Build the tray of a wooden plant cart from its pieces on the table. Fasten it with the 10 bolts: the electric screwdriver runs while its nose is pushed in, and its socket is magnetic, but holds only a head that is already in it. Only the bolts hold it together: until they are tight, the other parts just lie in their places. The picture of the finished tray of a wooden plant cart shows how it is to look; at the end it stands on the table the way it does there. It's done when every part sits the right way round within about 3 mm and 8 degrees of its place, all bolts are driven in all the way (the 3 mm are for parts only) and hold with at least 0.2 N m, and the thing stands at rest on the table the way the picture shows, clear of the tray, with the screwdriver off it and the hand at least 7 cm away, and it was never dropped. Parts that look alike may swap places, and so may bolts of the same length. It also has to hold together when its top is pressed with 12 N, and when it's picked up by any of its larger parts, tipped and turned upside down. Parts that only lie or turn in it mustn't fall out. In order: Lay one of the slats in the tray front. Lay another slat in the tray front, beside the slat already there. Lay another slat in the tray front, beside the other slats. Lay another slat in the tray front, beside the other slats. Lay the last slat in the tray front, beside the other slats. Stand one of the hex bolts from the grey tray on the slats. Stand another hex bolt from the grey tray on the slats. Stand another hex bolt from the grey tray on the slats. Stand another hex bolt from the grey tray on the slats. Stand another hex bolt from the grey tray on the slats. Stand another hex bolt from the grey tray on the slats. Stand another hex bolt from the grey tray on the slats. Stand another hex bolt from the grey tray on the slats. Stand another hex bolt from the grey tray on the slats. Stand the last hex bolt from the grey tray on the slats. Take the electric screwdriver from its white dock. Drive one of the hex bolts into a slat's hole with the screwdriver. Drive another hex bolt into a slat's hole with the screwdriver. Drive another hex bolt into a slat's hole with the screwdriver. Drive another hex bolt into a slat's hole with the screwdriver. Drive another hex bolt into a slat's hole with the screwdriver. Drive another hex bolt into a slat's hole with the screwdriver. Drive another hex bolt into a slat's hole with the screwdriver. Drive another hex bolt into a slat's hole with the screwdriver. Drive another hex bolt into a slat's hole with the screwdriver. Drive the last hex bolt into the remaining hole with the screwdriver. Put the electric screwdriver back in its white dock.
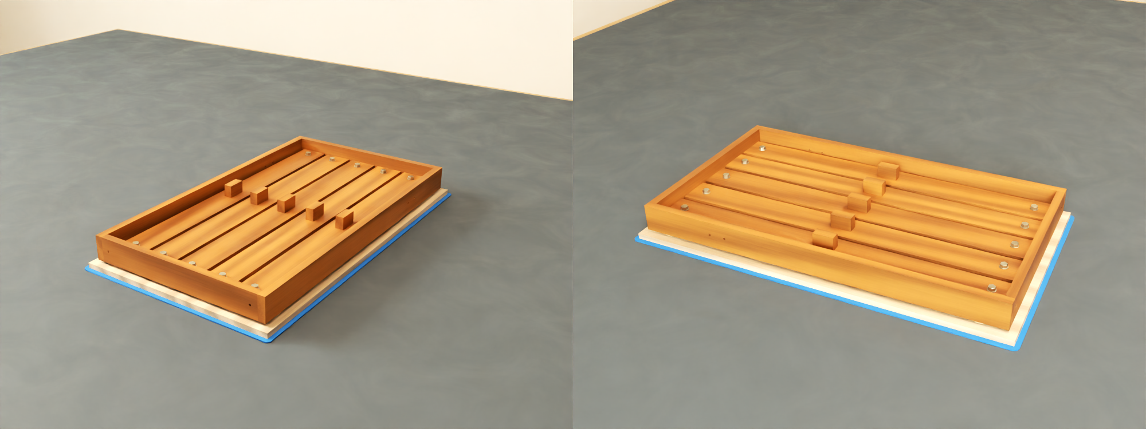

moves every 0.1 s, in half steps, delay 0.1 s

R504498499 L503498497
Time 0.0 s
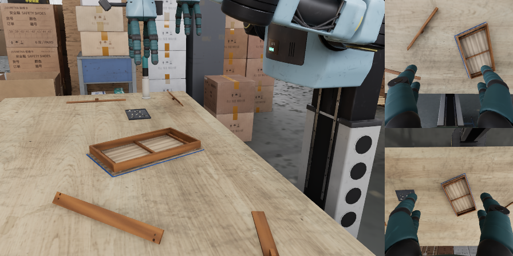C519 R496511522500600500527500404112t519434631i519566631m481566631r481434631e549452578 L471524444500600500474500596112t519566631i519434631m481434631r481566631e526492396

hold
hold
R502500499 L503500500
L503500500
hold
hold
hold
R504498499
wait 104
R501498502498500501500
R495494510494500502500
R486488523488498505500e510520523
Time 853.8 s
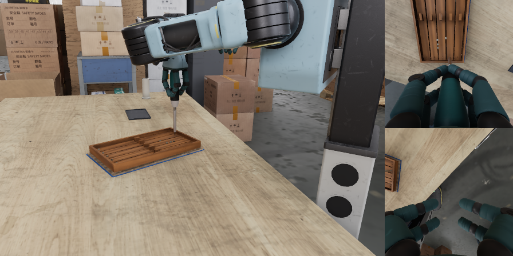C519 R537536574500600500550499587031t519477609i519523609m481523609r481477609e609503577 L487562516501600500438500579000t521505629i519492630m481497628r481508631e474515440

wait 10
L500498497
L500502497
L502506499
L502508499
L502510499
hold
hold
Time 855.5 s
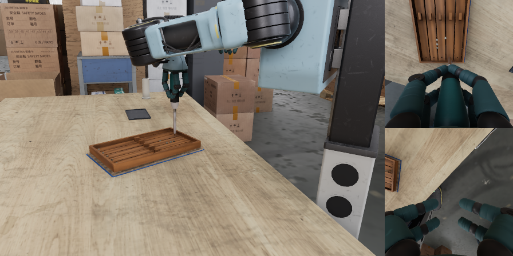C519 R537536574500600500549499587031t519477609i519523609m481523609r481477609e609503577 L487564516501600500438500579000t521505629i519492630m481497628r481508631e474516440

hold
L502498496
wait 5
L500500497
L500504497
L500508497
L502510499
L502510499
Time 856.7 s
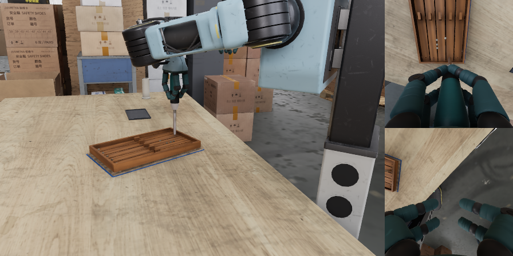C519 R537536574500600501550499587031t519477609i519523609m481523609r481477609e609503577 L487564516500600500438500579000t521505629i519492630m481497628r481508631e474516440

hold
hold
hold
hold
L500506497
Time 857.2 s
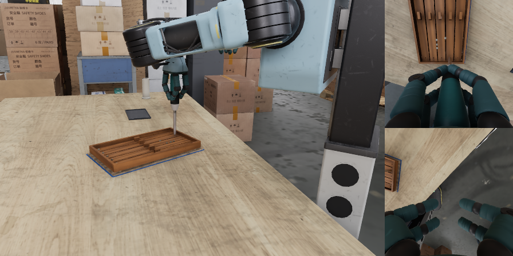C519 R537536574500600500550499587031t519477609i519523609m481523609r481477609e609503577 L487565516500600500438500579000t521505629i519492630m481497628r481508631e474517440

hold
L500508497
hold
hold
hold
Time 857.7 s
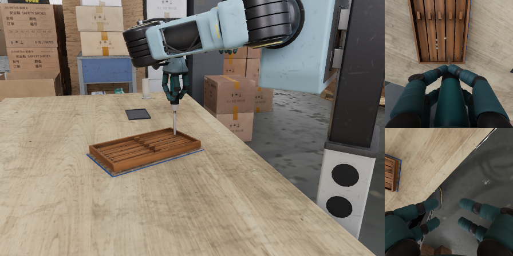C519 R537536574500600500550499587031t519477609i519523609m481523609r481477609e609503577 L487565516500600500438500579000t521505629i519492630m481497628r481508631e474517440

hold
hold
L502508496
hold
hold
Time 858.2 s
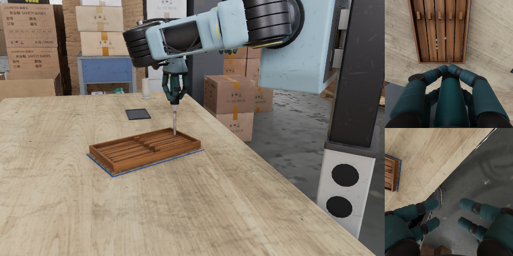C519 R537536574500600500550499587031t519477609i519523609m481523609r481477609e609503577 L487565516500600500438500579000t521505629i519492630m481497628r481508631e474517440

hold
hold
L500508497
hold
hold
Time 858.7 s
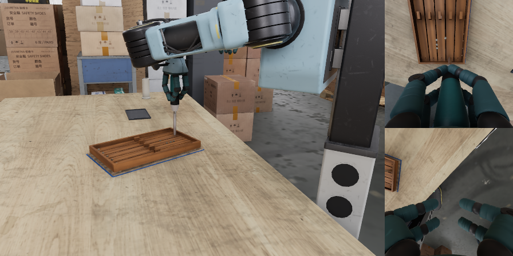C519 R537536574500600500550499587031t519477609i519523609m481523609r481477609e609503577 L487566516500600500438500579000t521505629i519492630m481497628r481508631e474517440

hold
hold
hold
L502508499
hold
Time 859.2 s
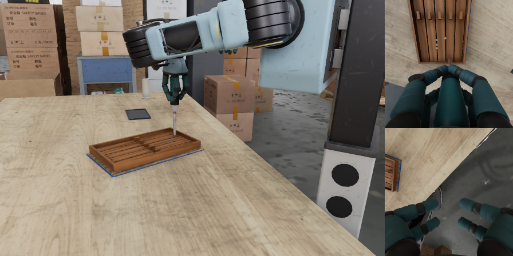C519 R537536574500600500550499587031t519477609i519523609m481523609r481477609e609503577 L487566516500600500438500579000t521505629i519492630m481497628r481508631e474517440

hold
hold
hold
hold
L500508497
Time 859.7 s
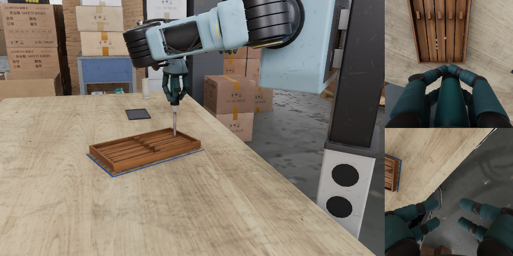C519 R537536574500600500549499587031t519477609i519523609m481523609r481477609e609503577 L487566516500600500438500579000t521505629i519492630m481497628r481508631e474517440

hold
hold
hold
hold
hold
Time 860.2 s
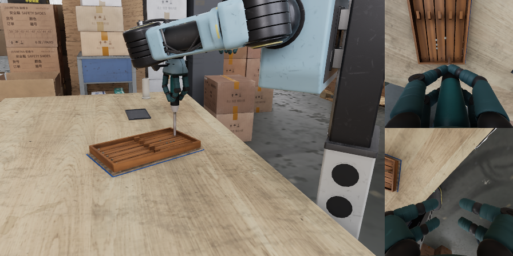C519 R537536574500600500550499587031t519477609i519523609m481523609r481477609e609503577 L487566516500600500438500579000t521505629i519492630m481497628r481508631e474517440

hold
L500508497
hold
hold
hold
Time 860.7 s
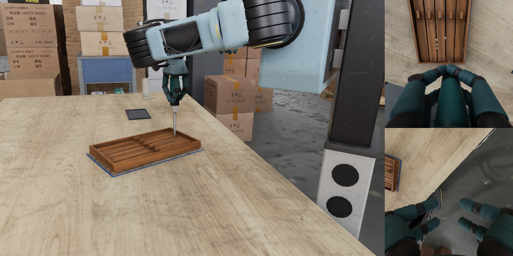C519 R537536574500600500550499587031t519477609i519523609m481523609r481477609e609503577 L487566516500600500438500578000t521504628i519492630m481498628r481509631e474517440

hold
hold
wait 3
Le493472501
hold
L500506497
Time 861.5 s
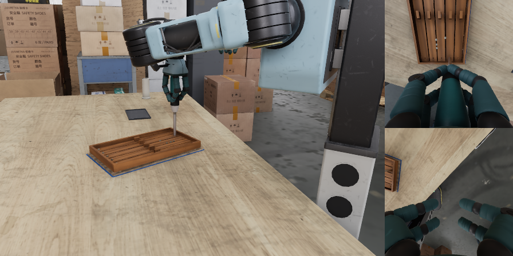C519 R537536574500600500549499587031t519477609i519523609m481523609r481477609e609503577 L487566516500600500438500579000t521504628i519492630m481498628r481509631e474517440

L500500497
L500494497
L500490497
L500486497
L500484497
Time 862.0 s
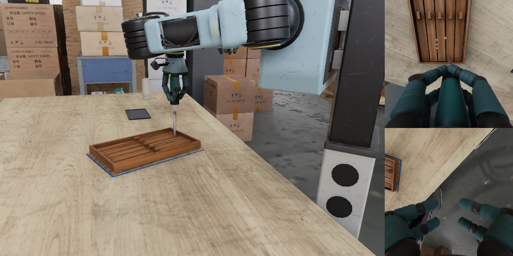C519 R537536574500600500549499587031t519477609i519523609m481523609r481477609e609503577 L487565516501600500438500579000t521505628i519492630m481498628r481509631e473513440

L500482497
hold
hold
hold
hold
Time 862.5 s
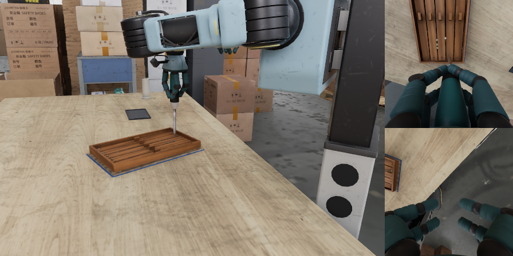C519 R537536574500600500550499587031t519477609i519523609m481523609r481477609e609503577 L487563516501600500438500579000t521505628i519492630m481498628r481509631e473512440

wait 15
L502494496
L502486496
L502476493
L504468480
L504464465
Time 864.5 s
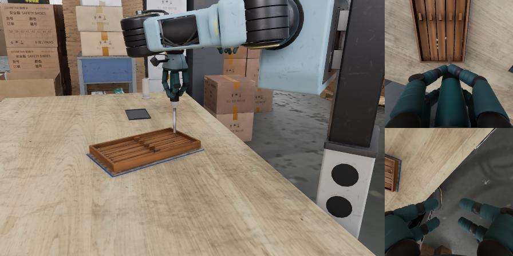C519 R537536574500600500550499587031t519477609i519523609m481523609r481477609e609503577 L487563516501600500438500579000t521505628i519492630m481498628r481509631e473511440

L504470441
L504480425
L505488427
L505492439
L504494462
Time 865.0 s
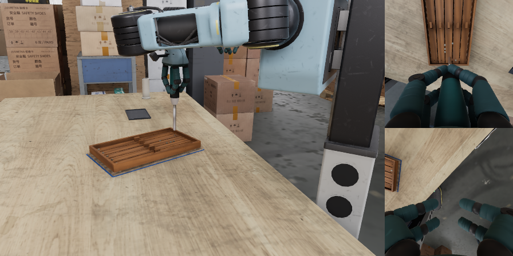C519 R537536574500600500550499587031t519477609i519523609m481523609r481477609e609503577 L487557506500600501438500579000t521505628i519492630m481498628r481509631e469510431

hold
hold
hold
hold
hold
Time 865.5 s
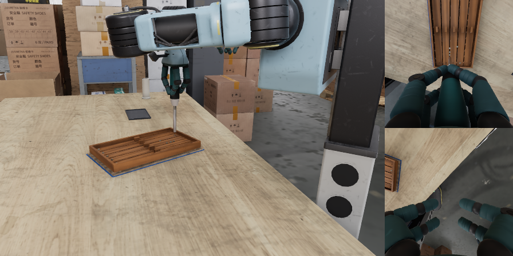C519 R537536574500600500550499587031t519477609i519523609m481523609r481477609e609503577 L488557502501600500438500579000t521505628i519492630m481498628r481509631e468510427

L502498496500498500500
hold
hold
L500498497
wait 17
L500500497
L496508495
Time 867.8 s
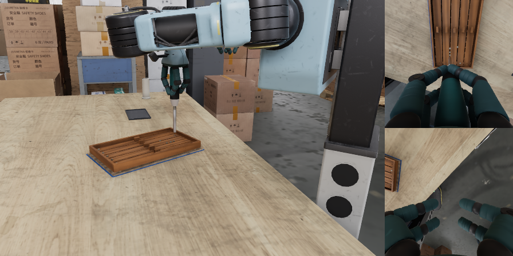C519 R537536574500600500550499587031t519477609i519523609m481523609r481477609e609503577 L488557502501600500438500578000t521505628i519492630m481498628r481509631e468510427

L495516494499500498500
L495520494
L496522495
L499522498
L500520497
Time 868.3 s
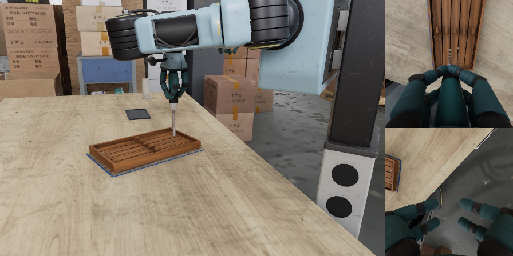C519 R537536574500600500550499587031t519477609i519523609m481523609r481477609e609503577 L487561501501600499438501578000t521505628i519492630m481498628r481509631e468512427

L500516497
L502510496
hold
hold
hold
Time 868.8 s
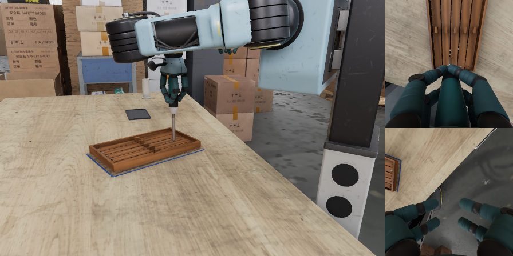C519 R537536574500600500550499587031t519477609i519523609m481523609r481477609e609503577 L487564501501600499438501578000t521505628i519492630m481498628r481509631e468513427

L500498497
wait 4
L500500497
L503502497
L502506496
hold
L500504497
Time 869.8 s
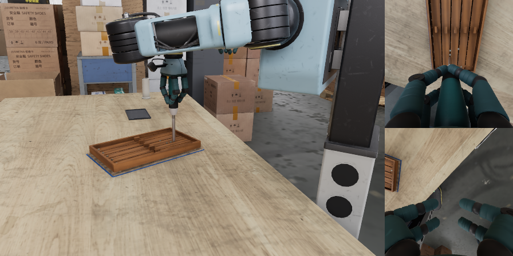C519 R537536574500600500550499587031t519477609i519523609m481523609r481477609e609503577 L487565501501600499438501578000t521505628i519492630m481498628r481509631e468514427

hold
hold
hold
hold
hold
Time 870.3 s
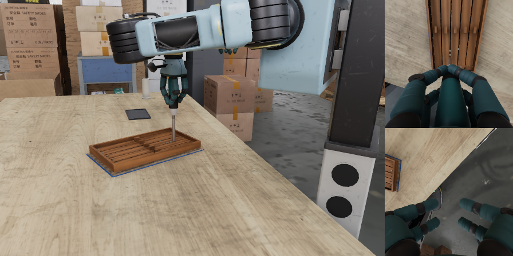C519 R537536574500600500550499587031t519477609i519523609m481523609r481477609e609503577 L487565501501600499438501578000t521505628i519492630m481498628r481509631e468514427

hold
hold
L500500497501502502500
L500500497501514502500
L500502497501532502500
L500502497500558500500
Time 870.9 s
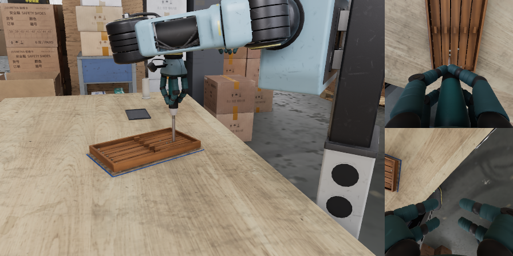C519 R537536574500600500549499587031t519477609i519523609m481523609r481477609e609503577 L486565501501600500439501579000t521505628i519492630m481498628r481509631e468514427

L500500497500582500500
L499500498500600500500
L499498498500610500500
L499496498500608500500
L500496497501600502500
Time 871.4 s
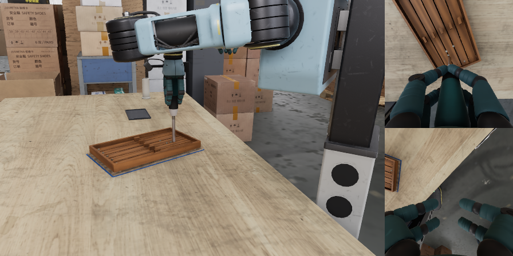C519 R537536574500600500550499587031t519477609i519523609m481523609r481477609e609503577 L486565501501600499486501599000t521505628i519492630m481498628r481509631e468513427

L500498497503582500500
L500498497503558500500
L500498497502520499500
L500498497500480500500
L502498499500438500500
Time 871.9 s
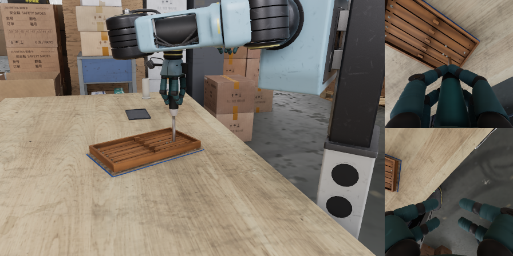C519 R537536574500600500550499587031t519477609i519523609m481523609r481477609e609503577 L486565501501600499537501593000t521505628i519492630m481498628r481509631e468512427

L503496497501406502500
L504496499501384502500
L504496499501376502500
L502498499500384500500
L502498499500400500500
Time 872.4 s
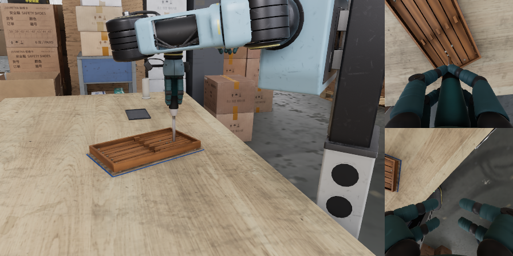C519 R537536574500600500550499587031t519477609i519523609m481523609r481477609e609503577 L487565501501600499480501598000t521505628i519492630m481497628r481509631e468513427

L502498499500430500500
hold
hold
hold
hold
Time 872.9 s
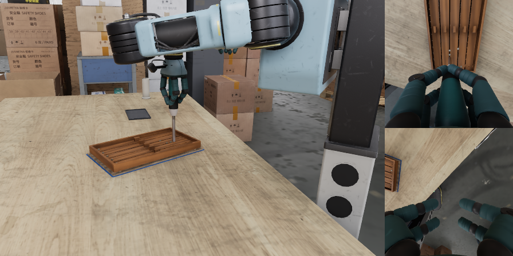C519 R537536574500600500550499587031t519477609i519523609m481523609r481477609e609503577 L487565502501600499438501579000t521505628i519492630m481497628r481509631e468514427

hold
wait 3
L500494497
L500490497
L502482496
L502474496
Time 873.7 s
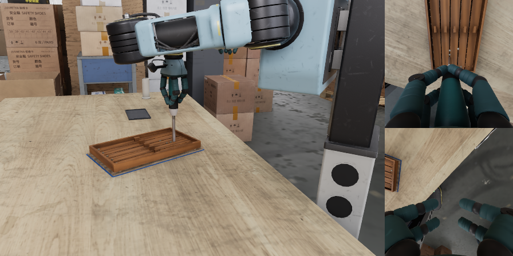C519 R537536574500600500550499587031t519477609i519523609m481523609r481477609e609503577 L487565502501600499438501579000t521505628i519492630m481497628r481509631e468514427

L507466499
L515462502
L532464509
L550470515
L557480517
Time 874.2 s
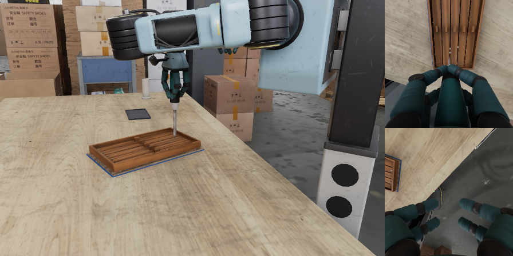C519 R537536574500600500550499587031t519477609i519523609m481523609r481477609e609503577 L488559502501600500438501578000t521505628i519492630m481498628r481509631e468511428

L550488515
L535494509
hold
hold
hold
